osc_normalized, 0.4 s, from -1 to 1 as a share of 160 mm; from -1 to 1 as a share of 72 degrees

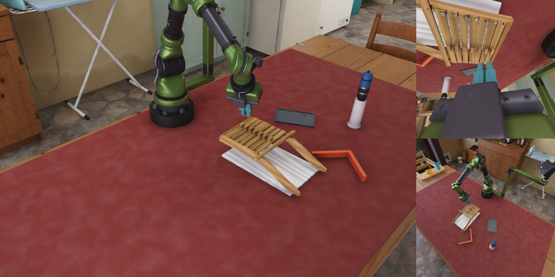R 345 24 167, -17 40 -90, -91 -41 -1, 6. Camera 985 -755 771, -59 56 -58, 69 73 1

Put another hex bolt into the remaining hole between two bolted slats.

[0.033, -0.382, -0.248, 0.174, 0.049, -0.210, 0.99]
